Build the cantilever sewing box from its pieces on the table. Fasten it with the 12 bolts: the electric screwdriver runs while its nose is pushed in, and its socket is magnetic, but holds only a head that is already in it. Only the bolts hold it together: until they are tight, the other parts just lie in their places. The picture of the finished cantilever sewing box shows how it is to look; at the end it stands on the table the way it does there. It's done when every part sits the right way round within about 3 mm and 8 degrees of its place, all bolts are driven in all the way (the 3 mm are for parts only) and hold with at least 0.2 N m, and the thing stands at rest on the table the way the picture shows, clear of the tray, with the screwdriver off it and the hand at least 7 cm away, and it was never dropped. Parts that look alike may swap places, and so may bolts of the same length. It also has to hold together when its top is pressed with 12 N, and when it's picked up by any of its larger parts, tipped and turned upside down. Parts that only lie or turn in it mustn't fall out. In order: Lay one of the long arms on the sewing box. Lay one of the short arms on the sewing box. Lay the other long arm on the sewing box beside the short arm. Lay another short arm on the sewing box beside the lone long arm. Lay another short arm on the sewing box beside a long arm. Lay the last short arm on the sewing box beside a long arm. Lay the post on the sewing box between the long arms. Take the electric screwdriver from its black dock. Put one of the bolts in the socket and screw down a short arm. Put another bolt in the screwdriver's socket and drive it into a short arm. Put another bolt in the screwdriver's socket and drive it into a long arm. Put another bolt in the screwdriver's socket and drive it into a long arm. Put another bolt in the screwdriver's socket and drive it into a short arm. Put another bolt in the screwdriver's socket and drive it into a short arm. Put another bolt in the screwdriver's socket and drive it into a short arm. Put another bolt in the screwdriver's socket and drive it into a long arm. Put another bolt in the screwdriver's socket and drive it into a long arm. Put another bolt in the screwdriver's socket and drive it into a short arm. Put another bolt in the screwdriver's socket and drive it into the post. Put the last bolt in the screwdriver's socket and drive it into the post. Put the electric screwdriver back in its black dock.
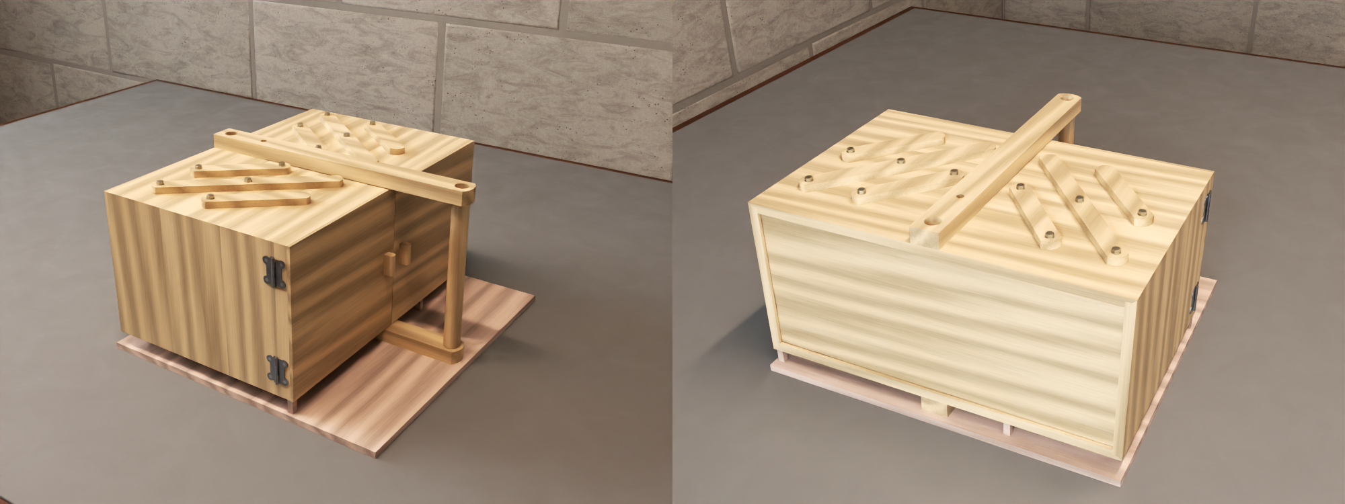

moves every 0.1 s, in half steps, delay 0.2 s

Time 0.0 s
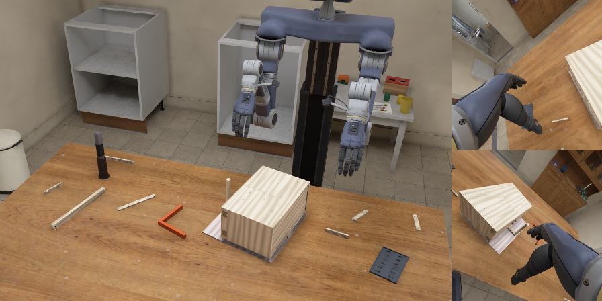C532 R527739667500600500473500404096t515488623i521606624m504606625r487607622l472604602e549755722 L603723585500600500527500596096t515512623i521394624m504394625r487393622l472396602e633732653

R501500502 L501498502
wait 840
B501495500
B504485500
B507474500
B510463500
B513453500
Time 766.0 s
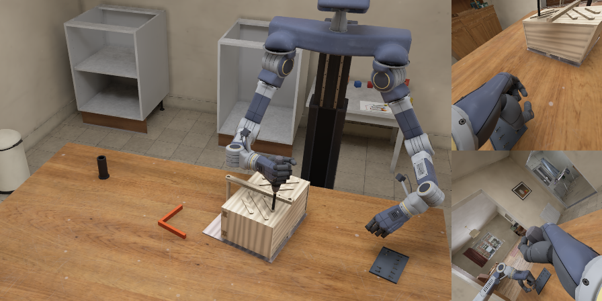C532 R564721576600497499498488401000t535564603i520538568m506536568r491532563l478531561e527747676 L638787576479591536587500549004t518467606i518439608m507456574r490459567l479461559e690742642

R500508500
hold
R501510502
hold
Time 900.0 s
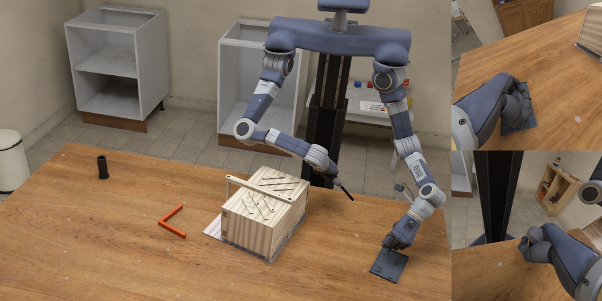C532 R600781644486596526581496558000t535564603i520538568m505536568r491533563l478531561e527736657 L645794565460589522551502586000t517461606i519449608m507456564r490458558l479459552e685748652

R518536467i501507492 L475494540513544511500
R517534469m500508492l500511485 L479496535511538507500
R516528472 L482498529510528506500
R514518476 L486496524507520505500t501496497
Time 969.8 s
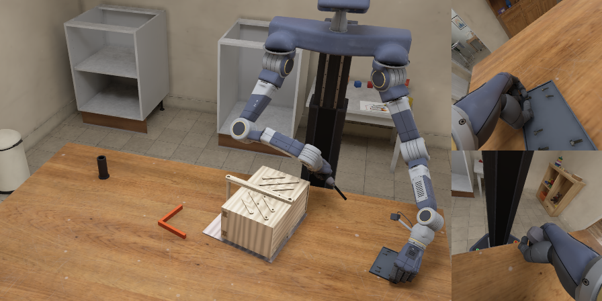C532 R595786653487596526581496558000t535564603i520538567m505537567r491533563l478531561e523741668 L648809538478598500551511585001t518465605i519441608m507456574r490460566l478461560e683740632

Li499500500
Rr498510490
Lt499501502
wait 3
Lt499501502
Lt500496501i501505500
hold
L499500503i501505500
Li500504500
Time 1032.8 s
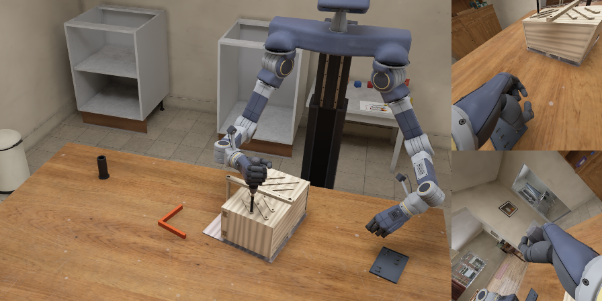C532 R544720568596496473473488405000t535564603i520538567m506537568r490533563l478531561e524747680 L638787576480591536587500549004t518466606i518439608m506456574r490460566l478461560e690742642

R507470508498498504500
R517470509497494506500
R532472511497492511500
R548478516497488518500
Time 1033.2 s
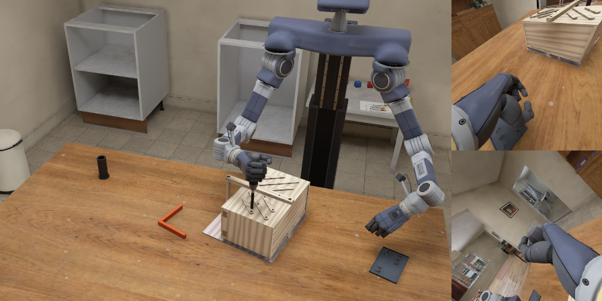C532 R545716569596495473473487405000t535564603i520538567m506537568r490533563l478531561e523746679 L638787576480591536587500549004t518466606i518439608m506456574r490460566l478461560e690742642

R564488523495482524500e483488491
R575496530493476527500
R581502536490474531500
R581508541489472532500m499507492
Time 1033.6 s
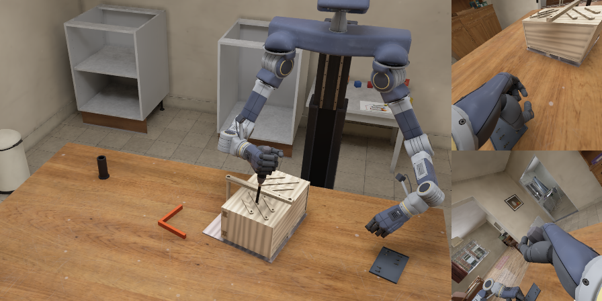C532 R555712572598506483485482403000t535564603i520538567m506537568r491533563l478531561e521744678 L638787576480591537587500549004t518466606i518439608m506456574r490460566l478461560e690742642

R580514546489470532500
R575518549486470531500r499510490e491490489
R571522554485468530500m500507492
R565526557485466530500
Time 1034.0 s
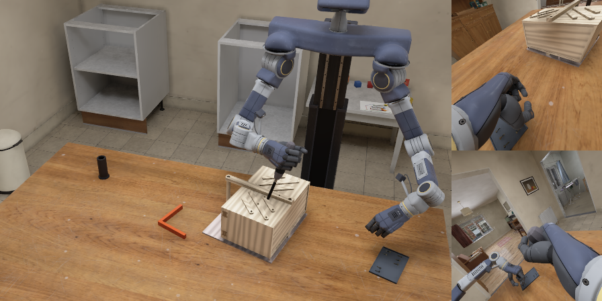C532 R573715582596528503510473404000t535564603i520538567m505537567r490533563l478531561e520743675 L638787576480591536587500549004t518466606i518439608m506456574r490460566l478461560e690742642

R560532560485466530500
R555536563484464528500l500511486
R549538564483462526500e495492487
R542540564483462526500
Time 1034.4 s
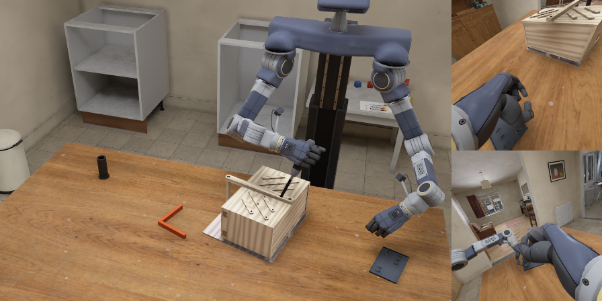C532 R589724596582552523544468416000t535564603i520538567m505537567r491533563l478531561e519742673 L638787576480591537587500549004t518466606i518439608m506456574r490460566l478461560e690742642

R535542565482462524500
R529544566481462523500
R524548565483460522500e498496492
R520550562482458520500
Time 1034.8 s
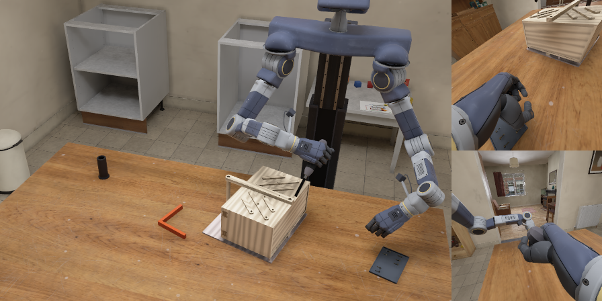C532 R597733609565568535569469434000t535564603i520538567m505537567r491533563l478531561e519741671 L638787576480591537587500549004t518466606i518439608m506456574r490460566l478461560e690742642

R514554564481456518500
R510556566482456517500e500498496
R507558563482456517500
R500560560481454516500
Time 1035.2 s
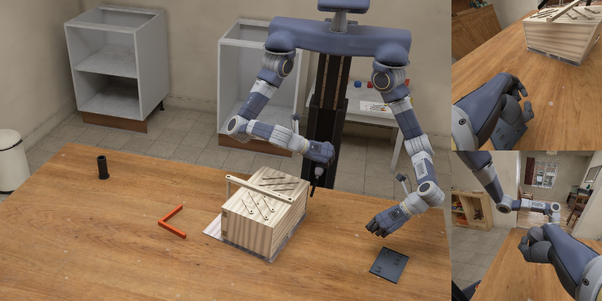C532 R601747626538582542591474469000t535564603i520538567m505537567r491533563l478531561e520741670 L638787576480591537587500549004t518466606i518439608m506456574r490460566l478461560e690742642

R497564559483452515500
R495564559482450513500e500498493
R493566555484450512500m500507493
R490568550485452511500l499510486
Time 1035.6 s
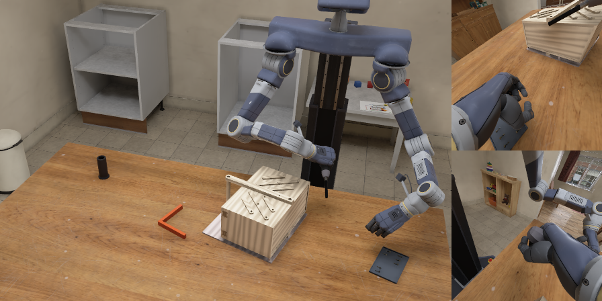C532 R600760637516590541598482501000t535564603i520538567m505537567r491533563l478531561e521741670 L638787576480591536587500549004t518466606i518439608m506456574r490460566l478461560e690742642

R488568546486454508500
R486560540488458507500e503498494
R489550532491464505500r500510490
R492536523492474502500
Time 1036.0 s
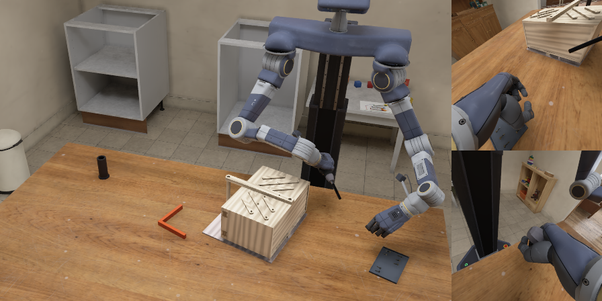C532 R597778649493595532590492543000t535564603i520538567m505537567r491533563l478531561e522741668 L638787576480591536587500549004t518466606i518439608m506456574r490460566l478461560e690742642

R495522515494484501500
R498510508496492500500r499510490
hold
hold
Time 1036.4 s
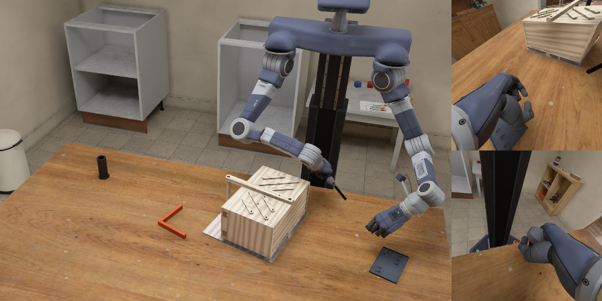C532 R595786653485595526581496558000t535564603i520538567m505537567r491533563l478531561e523741667 L638787576480591536587500549004t518466606i518439608m506456574r490460566l478461560e690742642

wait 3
Rm501507493r498510490
R498498501498500497500
hold
R499498503
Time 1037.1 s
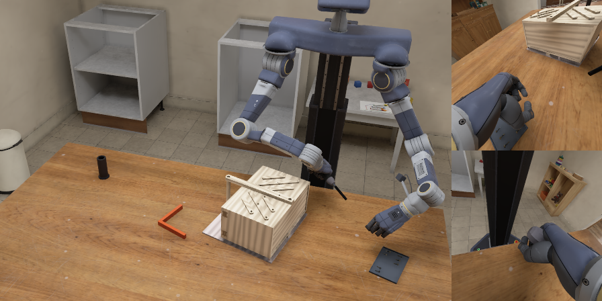C532 R595786653486596525581496559000t535564603i520538567m506537567r491533563l478531561e523741667 L638787576480591536587500549004t518466606i518439608m506456574r490460566l478461560e690742642

Rm500507493
hold
hold
Rm499507493r499510490
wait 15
Rm500507493
hold
hold
hold
hold
hold
hold
hold
hold
hold
hold
Rl500511487
hold
hold
hold
hold
hold
Rm501507492
Rl499510486
hold
hold
hold
Rm500507493
hold
Rm499507493
hold
hold
hold
hold
hold
hold
Rr500510490
hold
hold
Rr499510490
hold
Rm500507492
hold
Rl500510485
hold
Rr498510490
hold
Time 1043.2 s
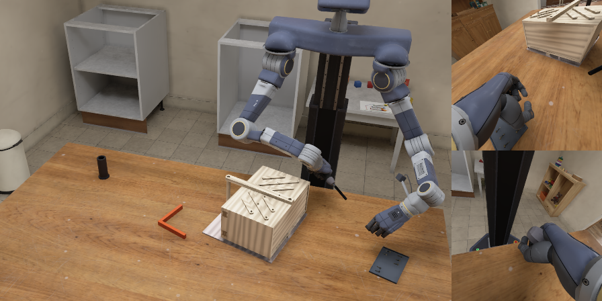C532 R595786653486596525581496559000t535564603i520538567m506537567r491533563l478531561e523741667 L638787576480591536587500549004t518466606i518439608m506456574r490460566l478461560e690742642

Rl499510486
hold
hold
hold
hold
hold
hold
hold
hold
Rm500508493r499510490
hold
hold
hold
hold
hold
hold
hold
hold
Rl500511486
hold
hold
hold
Rm500507492
hold
hold
hold
hold
hold
Rl499510486
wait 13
Rm499508493
Rr500511490
hold
hold
hold
Rr499510490
hold
Rr498510490
Rm500507492
hold
hold
hold
hold
hold
hold
hold
hold
Rm501507493
hold
Rl500511486
hold
hold
hold
Rm499507493
L499498503500498500500
L501494502500494500500t500501500
L504490500497484499500t499503500i499497499e506504518
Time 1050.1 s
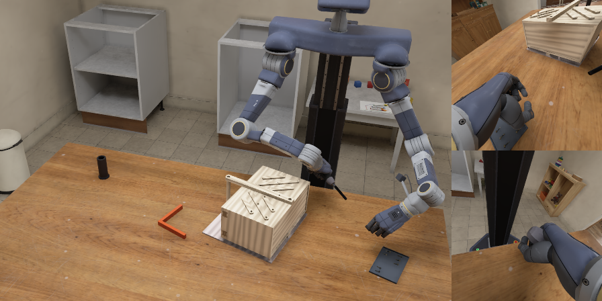C532 R595786653486596525581496559000t535564603i520538567m505537567r491533563l478531561e523741667 L638787576480591536587500549004t518466606i518439608m506456574r490460566l478461560e690742642

L508488498496476498500
L512484497496466498500
L515478494494456497500t500501500i500499500
L516474491493450495500
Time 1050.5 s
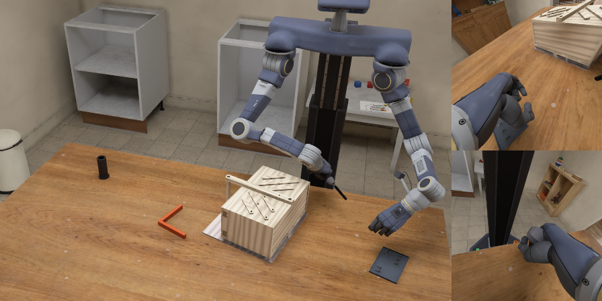C532 R595786653486596525581496559000t535564603i520538567m505537567r491533563l478531561e523741667 L639785575476592532579500561007t517469606i518437607m506456574r490460566l478461560e691743646

Rl499510486 L517474490494446494500
L517474490496446493500
L517476490496446493500
L518478487496446493500
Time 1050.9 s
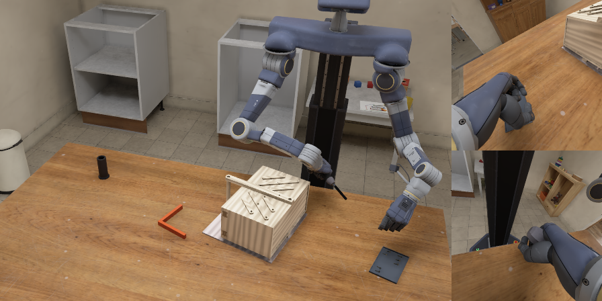C532 R595786653486596525581496559000t535564603i520538567m505537567r491533563l478531561e523741667 L644779571469594515545501589008t517469606i518436608m506456574r490460566l478461560e683750661

L520478486496446493500
L521482485498444492500e470510515
L521486485499444494500
L521492485499446494500
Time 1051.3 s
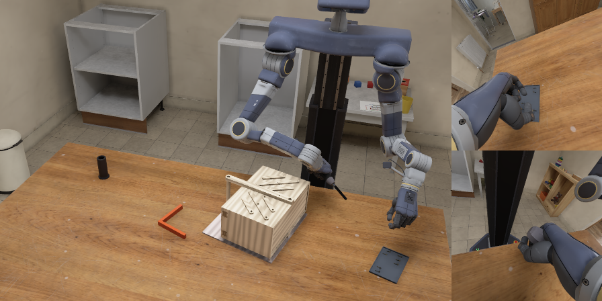C532 R595786653486596525581496559000t535564603i520538567m505537567r491533563l478531561e523741667 L648775568470595501509502600008t517469606i518436608m506456574r490460566l478461560e675753666

L521498485500446493500
L520506486500446493500
Rr499511491 L519514484500444496500
Rm500507493 L515520486500444496500
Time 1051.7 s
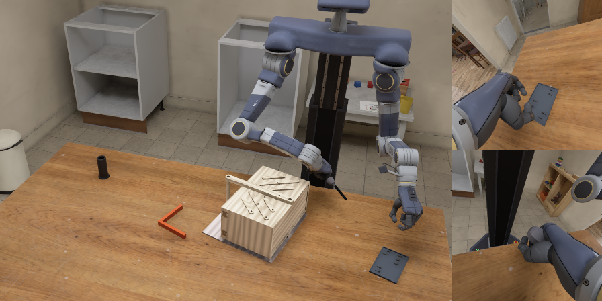C532 R595786653486596525581496559000t535564603i520538567m505537567r491533563l478531561e523741667 L653774564477597489467503595008t517469606i518436608m506456574r490460566l478461560e670755666

L513524490501444495500
L510528494502444496500e519490457
Rr499510490 L507528496501444497500
L505530497501446497500
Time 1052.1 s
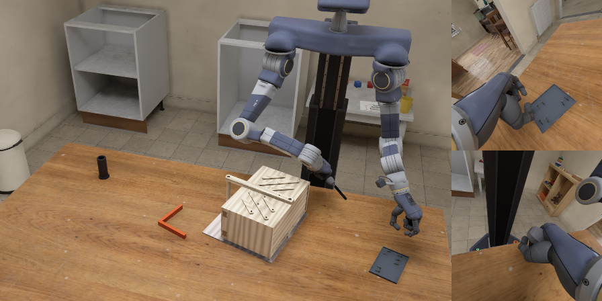C532 R595786653486596525581496559000t535564603i520538567m505537567r491533563l478531561e523741667 L657780560487598482427503569008t517469606i518436608m506456574r490460566l478461560e672753659

L503532498501446497500
L502532499501444497500
L499532498502444499500
L499532498502446499500
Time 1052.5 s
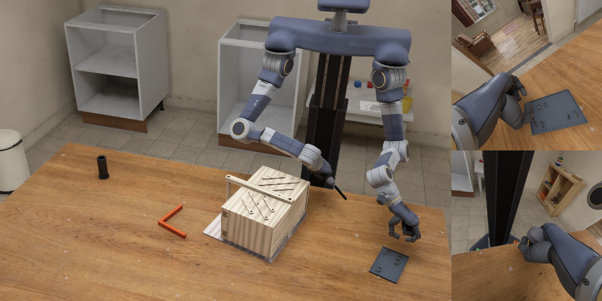C532 R595786653486596525581496559000t535564603i520538567m505537567r491533563l478531561e523741667 L658788559498598479406505533008t517469606i518436608m506456574r490460566l478461560e672751647

L500530500502448499500
L501526502502456499500
L499520503500464500500
L499514503500474500500
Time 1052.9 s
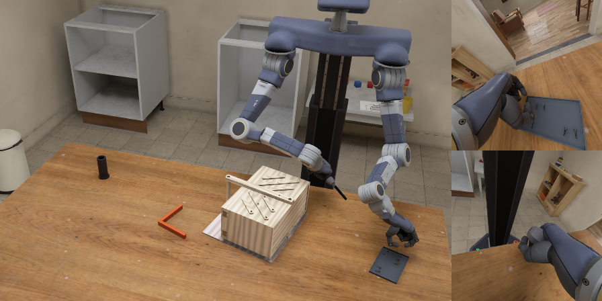C532 R595786653486596525581496559000t535564603i520538567m505537567r491533563l478531561e523741667 L658794559506598481400506498008t517469606i518436608m506456574r490460566l478461560e668747637

L499508503500484500500e494488478
L501502502500492500500
L501500502
hold
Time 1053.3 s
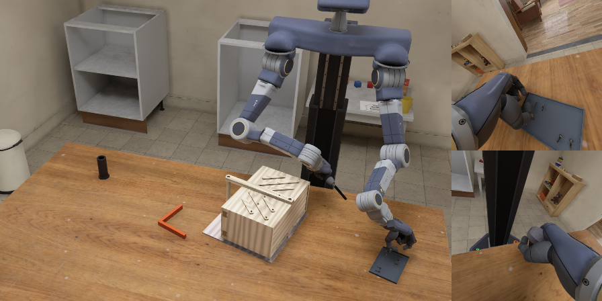C532 R595786653486596525581496559000t535564603i520538567m505537567r491533563l478531561e523741668 L658797559509598483402506480008t517469606i518436608m506456574r490460566l478461560e664744630

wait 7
Ri501507493
Rm501507492
hold
hold
hold
hold
Ri501507492m499507493
hold
hold
Rr499510489
hold
hold
hold
Rl500511487
hold
hold
Rr498510490
hold
Rl499510486
hold
hold
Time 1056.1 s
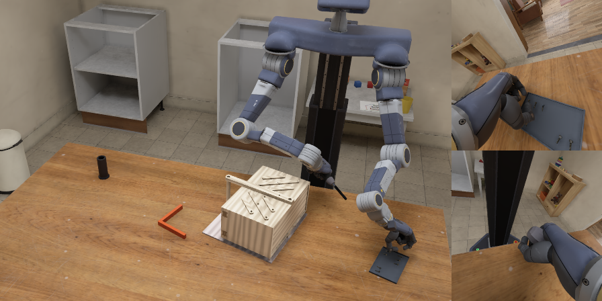C532 R595786653486596525581496559000t535564603i520538567m505537567r491533563l478531561e523741667 L658797559509598483402506480008t517469606i518436608m506456574r490460566l478461560e664744630

hold
Ri500507492r499510490
Rm500507492
hold
hold
hold
hold
Ri501507492
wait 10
Rr499511491 L501500502
L501506502t501496499i501504499m500500499l500500499
L500516500500502500500t501492497i501508497m500500497r500500497l501500497
L500528500500504500500t502487494i502512494
L502536499500504500500t500502501i499498501m500500502r500500501l500500501
Rr499510490 L500532500m500500502r500500502l500500502
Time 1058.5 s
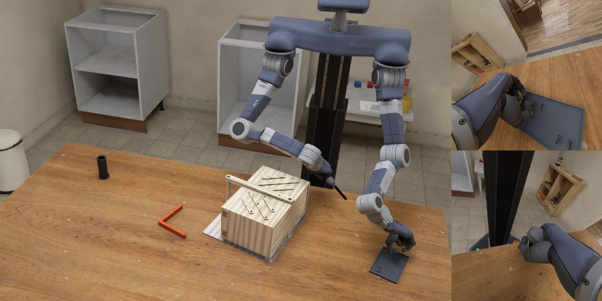C532 R595786653486596525581496559000t535564603i520538567m505537567r491533563l478531561e523741667 L658801558509598483402506481000t518462603i519444604m506456571r490460563l479461557e664744630

L501524502498502501500t499508504m500500502
Rl499510485 L501518502m500500501r500500501l500500501
Rm500507493 L501512502
L498508501
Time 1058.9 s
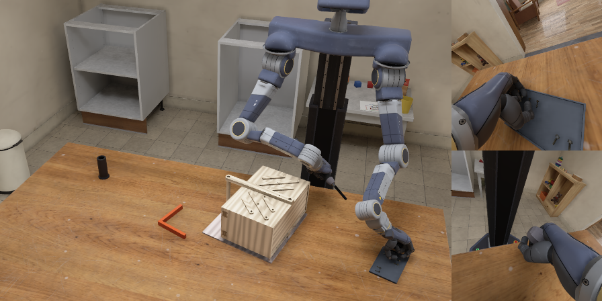C532 R595786653486596525581496559000t535564603i520538567m505537567r491533563l478531561e523741667 L659807558509598482402505483005t518467606i518438607m506456574r490460565l479461559e663745630

L499508503
L499506503
hold
hold
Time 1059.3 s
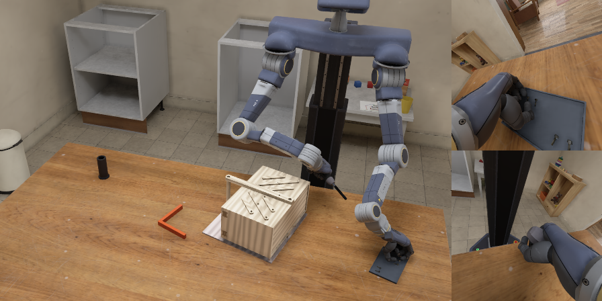C532 R595786653487596525581496559000t535564603i520538567m506537567r491533563l478531561e523741667 L658809558508598482402505483005t518467605i518438607m506456574r490460566l479461560e662744630

hold
Lt500502502
hold
Ri501506491
hold
Rr499510490 Lt500502503
Lt500497502i501504501
Lt500496501
Ri501507492 Li501505500
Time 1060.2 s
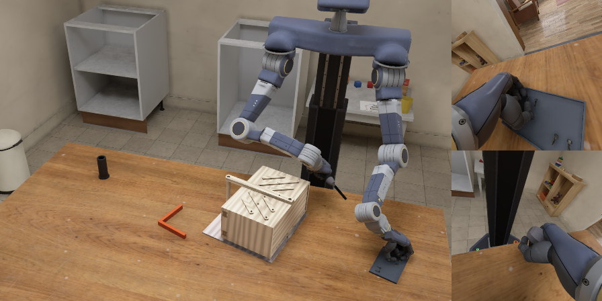C532 R595786653487596525581496559000t535564603i520538567m506537567r491533563l478531560e523741667 L658809558508598482402505483005t518467606i518438607m506456574r490460566l479461560e662745630

Rl500511486 Li500506499
Li500505500
Lt499499501i500505500
Lt500501500i500502499
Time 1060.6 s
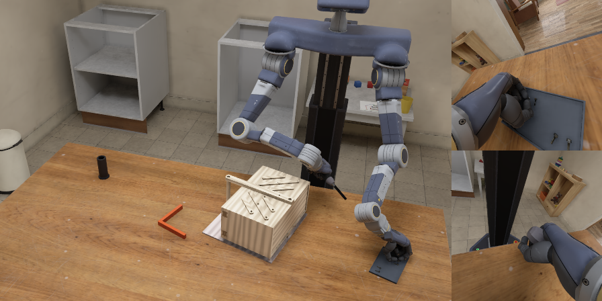C532 R595786653487596525581496559000t535564603i520538567m506537567r491533563l478531561e523741667 L658809558508598482402505483000t518463606i519446608m506456574r490460566l479461560e662745630

Lt500498499i501504498m500500497r500500498l500499498
L502504503t500497499r500500497l501500497
Lm500500497r500500497l501500497
Lm500500497r500500497l501500497
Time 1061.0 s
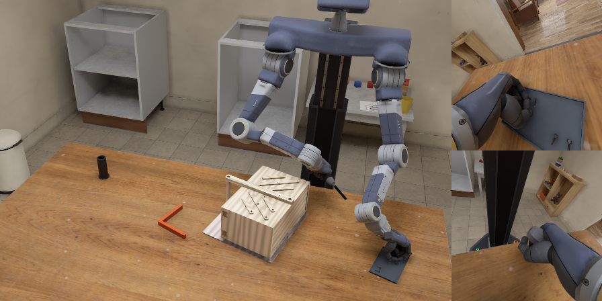C532 R595786653487596525581496559000t535564603i520538567m506537567r491533563l478531561e523741667 L658809558508598482402505483000t518462605i519449607m506456573r490460565l479461558e662745630

Li500503499m500500497r500500497
Rl499510486 Lm500500497r500500497l500500498
Lm500500497r500499497l500500498
Lm500500497l500499498
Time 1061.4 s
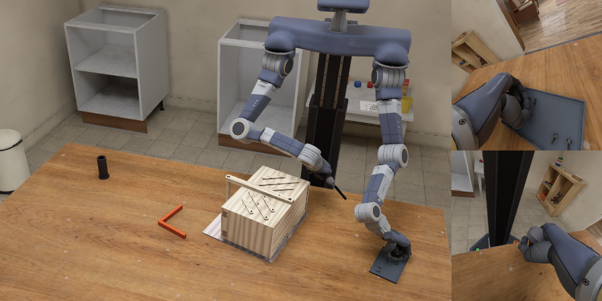C532 R595786653487596525581496559000t535564603i520538567m506537567r491533563l478531561e523741667 L658809558508598482402505483000t518462605i519449607m506456569r490460561l479461555e662744630

Ri500507492 Lm500500497
Lm500499498r499499499l500499499
Ll500499499
Lr500499499
Lr500499499
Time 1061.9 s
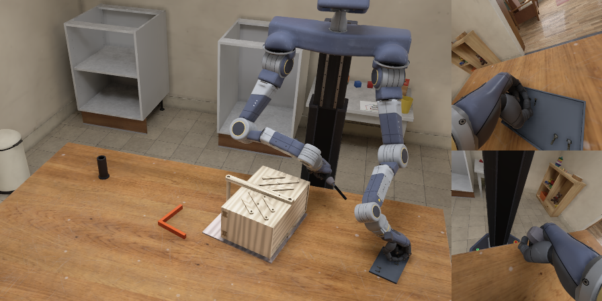C532 R595786653487596525581496559000t535564603i520538567m506537567r491533563l478531561e523741667 L658809558508598482402505483000t518462605i519449608m507455564r490458557l479459552e662744630

Lr500499499
Ri501507492
hold
hold
hold
Rr498510489
hold
hold
Rr499510490
hold
hold
hold
Rm500507492
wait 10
Rm499508493l500511486
hold
hold
L502502503
Rr499511491 L502498503502500499500
L501492506503502501500
Rm500507493 L500484507506504503500t501496499i501504498
L498478513513510506500
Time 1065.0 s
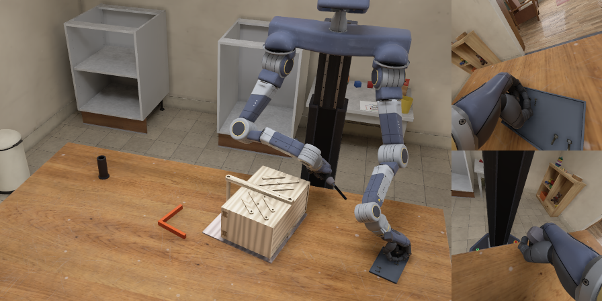C532 R595786653486596525581496559000t535564603i520538567m505537567r491533563l478531561e523741667 L658809558508598483402506483000t518462605i519449608m507455564r490458557l479459552e663745630

Rr499510490 L494474517520514511500
L489474525529520518500t500496498
L486474527534526522500
Rl499510486 L483478531538532526500
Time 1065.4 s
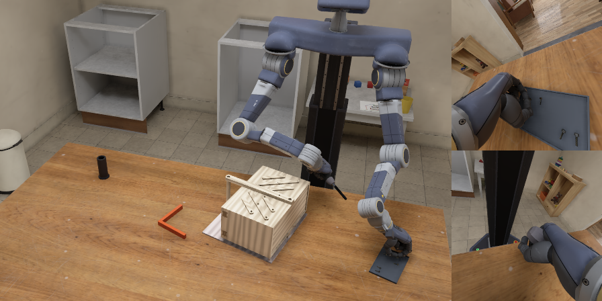C532 R595786653486596525581496559000t535564603i520538567m505537567r491533563l478531561e523741667 L658805561502600492400502490000t518462606i520449608m507455564r490458557l479459552e664745632

Rm500507492 L481478532538534529500
L479478531534536531500e519494496
L476480530531538533500
Ri501507493 L477482527527538535500
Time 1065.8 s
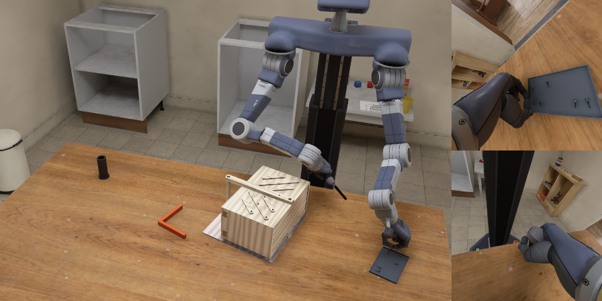C532 R595786653486596525581496559000t535564603i520538567m505537567r491533563l478531561e523741667 L653800568485597521402482511000t518462606i520449608m507455564r490458557l479459552e667745632

L477482525526538536500
L477484520521540536500
L480488517518540538500
L480490514516540539500
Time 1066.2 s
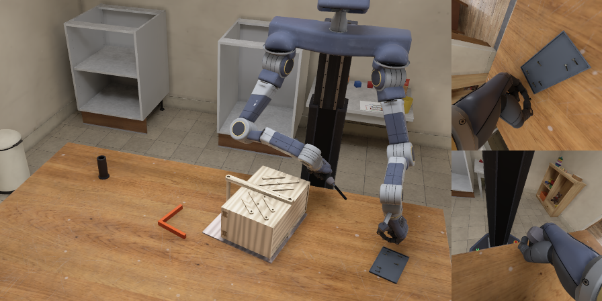C532 R595786653486596525581496559000t535564603i520538567m505537567r491533563l478531561e523741667 L647795575471583548418453532000t518462606i520449608m507455564r490458557l479459552e670744632

R501496502i501507492 L482492513511540540500
R500492500 L484494509507540540500
R501486497 L488496507504540539500
R502472492498500501500 L490496506501540541500
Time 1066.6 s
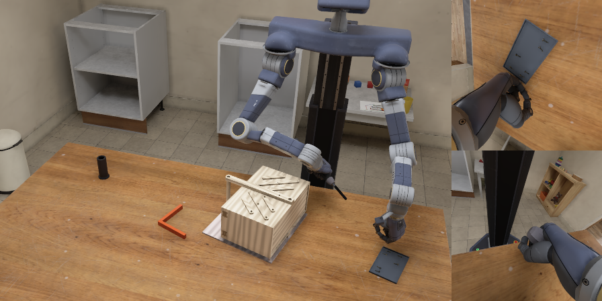C532 R595786653486596525581496559000t535564603i520538567m505537567r491533563l478531561e523741667 L643793579467567567448428546000t518462606i520449608m507455564r490458557l479459552e672743631

R505458485 L490496506496538541500
R508450474e503476457 L490496506492538542500i500503498
R512450465 L491494508490538543500
R518468459498500501500 L491494508487538542500t501496498
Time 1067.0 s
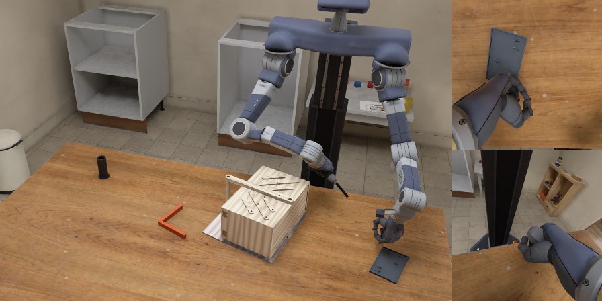C532 R596779650486596525581497559000t535564603i520538567m505537567r491533563l478531561e523738661 L640792580471555578494417556000t518462606i520449608m507455564r490458557l479459552e673743631

R523492456 L491492508482536541500
R525522460i500507492 L493492508477534541500e510502510
R524546465498500497500 L493492508476534542500
R522560471 L493494508474532538500
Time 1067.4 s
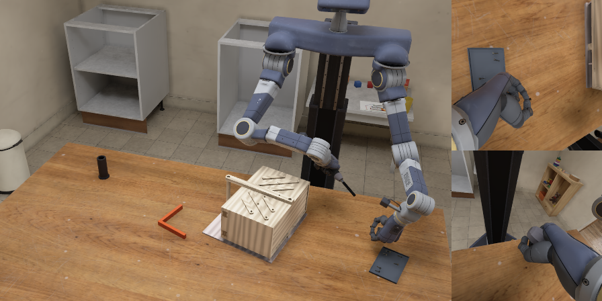C532 R600774642485596525581497559000t535564603i520538567m505537567r491533563l478531561e527734653 L639791581475555580531427560000t518462606i519449608m507455564r490458557l479459552e674744632

R520562475 L492496507471530538500
R519552473 L493498504468530537500
R519540473i501507492 L496502500467526535500
R516524477 L496504498467524531500
